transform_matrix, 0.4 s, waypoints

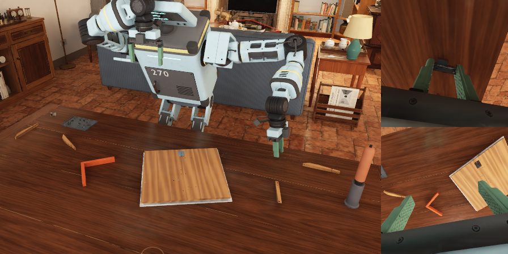R 429 42 382, 0 0 -100, 0 100 0, 110. L 347 591 29, 6 18 -98, -96 26 -1, 36. Base. Camera 1526 624 784, -82 -29 -50, -34 94 1
right matrix: -1.000 -0.004 0.000 0.429 -0.004 1.000 0.004 0.042 0.000 0.004 -1.000 0.382; gripper: 0.110
left matrix: -0.257 -0.964 0.063 0.347 -0.949 0.264 0.175 0.591 -0.186 -0.015 -0.982 0.029; gripper: 0.036
base: 0.000 0.000 0.000

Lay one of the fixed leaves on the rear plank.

left matrix: -0.076 -0.991 0.107 0.346 -0.982 0.056 -0.183 0.593 0.175 -0.119 -0.977 0.038; gripper: 0.026
